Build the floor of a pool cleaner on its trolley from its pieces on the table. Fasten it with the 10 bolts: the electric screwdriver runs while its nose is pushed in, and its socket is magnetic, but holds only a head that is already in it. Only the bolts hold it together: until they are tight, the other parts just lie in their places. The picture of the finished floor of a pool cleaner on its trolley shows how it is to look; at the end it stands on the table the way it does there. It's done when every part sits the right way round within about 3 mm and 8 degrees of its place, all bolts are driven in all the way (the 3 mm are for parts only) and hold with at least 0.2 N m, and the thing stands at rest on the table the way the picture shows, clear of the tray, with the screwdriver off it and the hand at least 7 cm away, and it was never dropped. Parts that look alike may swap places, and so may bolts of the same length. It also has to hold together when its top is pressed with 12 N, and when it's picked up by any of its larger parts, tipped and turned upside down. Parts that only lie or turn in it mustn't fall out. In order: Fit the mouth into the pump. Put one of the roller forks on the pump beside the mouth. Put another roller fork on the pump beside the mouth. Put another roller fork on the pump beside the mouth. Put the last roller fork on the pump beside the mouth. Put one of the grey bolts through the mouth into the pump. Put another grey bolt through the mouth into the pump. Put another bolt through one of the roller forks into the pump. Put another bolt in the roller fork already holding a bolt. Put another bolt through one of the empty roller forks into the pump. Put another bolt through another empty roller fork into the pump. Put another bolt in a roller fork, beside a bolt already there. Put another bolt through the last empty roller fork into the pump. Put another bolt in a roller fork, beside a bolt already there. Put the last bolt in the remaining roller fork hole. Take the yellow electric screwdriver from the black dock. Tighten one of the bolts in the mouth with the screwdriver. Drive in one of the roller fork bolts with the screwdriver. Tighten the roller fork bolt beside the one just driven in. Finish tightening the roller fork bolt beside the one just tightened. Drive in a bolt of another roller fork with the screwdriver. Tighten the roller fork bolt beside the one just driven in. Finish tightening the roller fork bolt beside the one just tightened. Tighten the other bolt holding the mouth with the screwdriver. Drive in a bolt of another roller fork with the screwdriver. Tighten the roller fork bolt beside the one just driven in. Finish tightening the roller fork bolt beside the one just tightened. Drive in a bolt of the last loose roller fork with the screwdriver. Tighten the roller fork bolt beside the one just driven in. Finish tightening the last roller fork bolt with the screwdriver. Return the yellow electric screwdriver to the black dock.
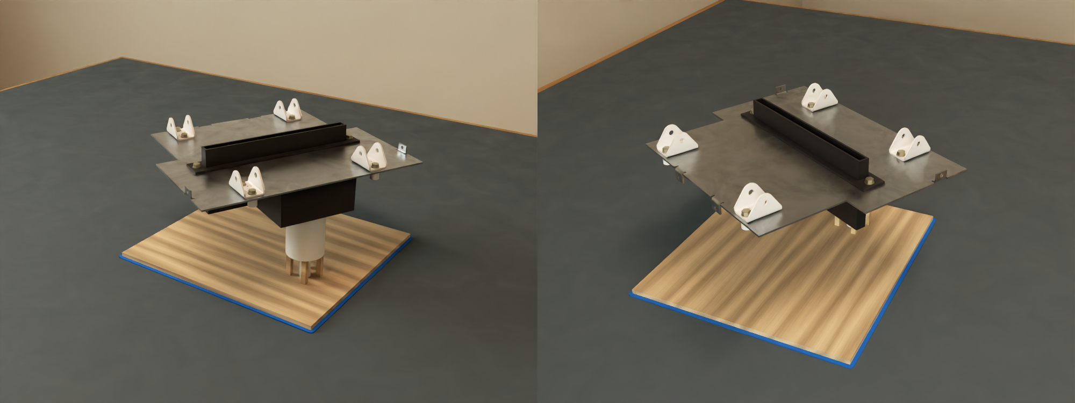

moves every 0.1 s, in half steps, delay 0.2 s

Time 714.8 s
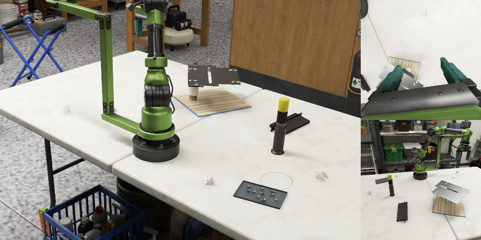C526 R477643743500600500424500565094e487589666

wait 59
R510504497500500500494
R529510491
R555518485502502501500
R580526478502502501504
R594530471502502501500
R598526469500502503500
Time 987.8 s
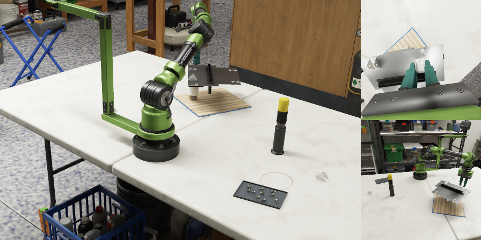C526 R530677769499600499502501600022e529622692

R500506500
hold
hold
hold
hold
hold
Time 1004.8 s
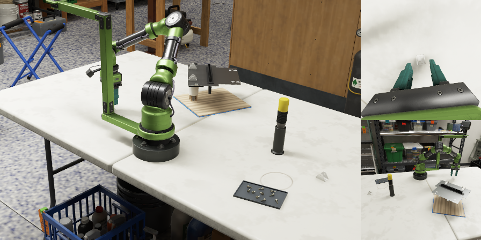C526 R441707719500600499438500578040e507616698

R500524500
R500514500
hold
hold
R500500500499500502460
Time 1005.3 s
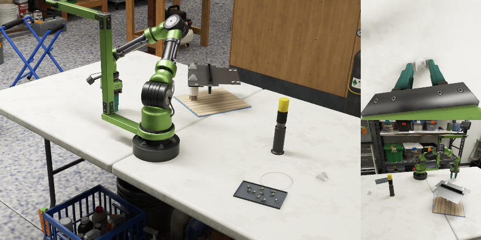C526 R441713719500600500438500578040e506619700

hold
hold
hold
hold
hold
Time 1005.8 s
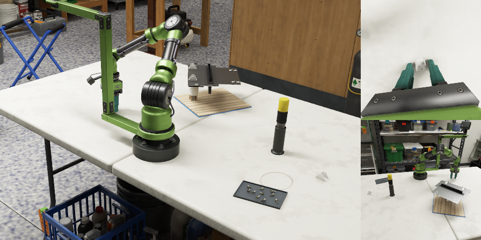C526 R441713720499600499438500578022e506619700

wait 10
R500492500e504500498
R500472500
R503448502500502500500
R513424507501506498500e518464468
R522410511500508500500
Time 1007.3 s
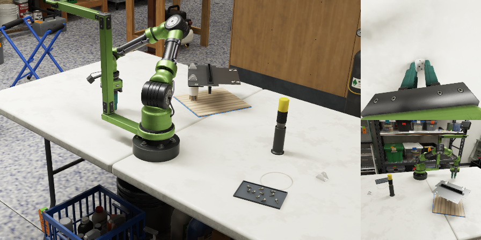C526 R441709719499600499438500578021e507616698

R527402514500510500500
R528400515500512500500
R530398514498512499500e515462452
R534400514498512499500
R540408514500512500500
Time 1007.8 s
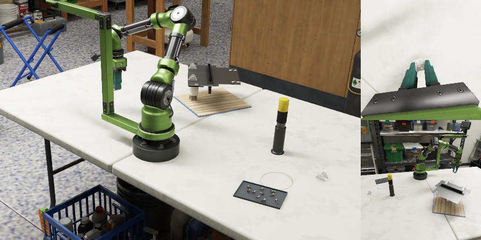C526 R448681723499600500446500584021e513605685

R548420515500512500500e514474456
R558434515498514499500
R572450517498514499500
R584468516500512500500e531492463
R593484515500512500500
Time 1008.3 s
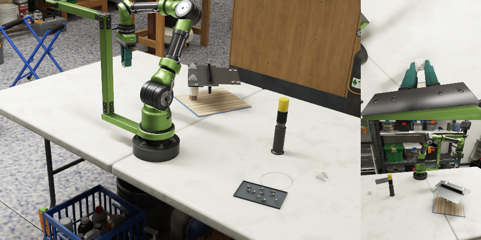C526 R460662727499600499455500589021e517598673

R601496513501512498500
R607500512500512497500e537504465
R609502512498512499500
R609502509500512500500
R609500506500512500500
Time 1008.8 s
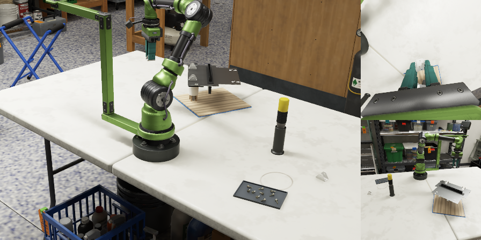C526 R489659732499600500466500594021e528599664

R608500504500512500500e529508474
R606500500498512499500
R608502496500512497500
R608500496501512498500e523510477
R610500495500514500500
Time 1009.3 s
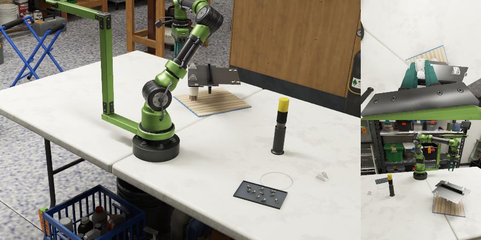C526 R515659733499600499476500597021e535600657

R608500494500514500500
R607500495500512500500
R608504496498512499500e523522502
R604512498500512497500
R597526498501512498500
